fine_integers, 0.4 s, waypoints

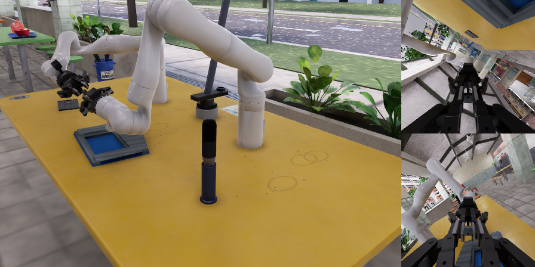R 536 -41 213, 0 100 0, 87 0 -50, 30. L 522 3 189, 0 -100 0, 87 0 -50, 15. Camera 914 1144 536, -56 -73 -39, -79 61 0
53572,-4146,21272,-14061,-8187,-8170,2979,52204,283,18932,9122,15816,-15789,1453

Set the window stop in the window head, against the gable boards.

53539,-4113,21284,-14066,-8179,-8176,2278,52204,279,18936,9121,15814,-15790,915
